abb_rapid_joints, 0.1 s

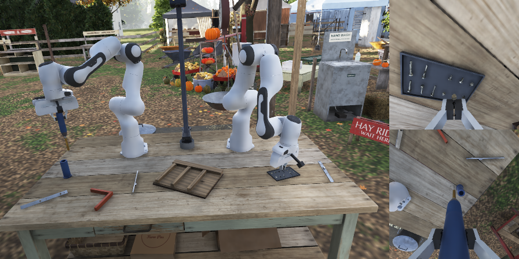R joints -31 -30 -14 142 -8 68 -74, 327 -648 369, 0 0 -100, 55 -84 0, 32. L joints -25 14 2 151 11 21 -177, 431 519 57, -5 -10 -99, 60 -80 5, 2. Camera 1645 69 798, -93 -1 -38, 1 100 -5
T_ROB_R: MoveAbsJ [-30.9,-30.2,-14.5,142.1,-7.7,67.6,-73.6], vmax, fine, tool0;
T_ROB_R: g_MoveTo 32.0;
T_ROB_L: MoveAbsJ [-25.1,13.8,1.9,151.0,10.5,20.9,-176.9], vmax, fine, tool0;
T_ROB_L: g_MoveTo 1.6;

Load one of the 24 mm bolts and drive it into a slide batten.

T_ROB_R: MoveAbsJ [-28.2,-35.4,-10.4,145.4,-6.0,69.8,-70.3], vmax, fine, tool0;
T_ROB_R: g_MoveTo 0.2;
T_ROB_L: MoveAbsJ [-23.1,12.8,2.3,148.7,15.1,29.6,-163.7], vmax, fine, tool0;
T_ROB_L: g_MoveTo 0.0;
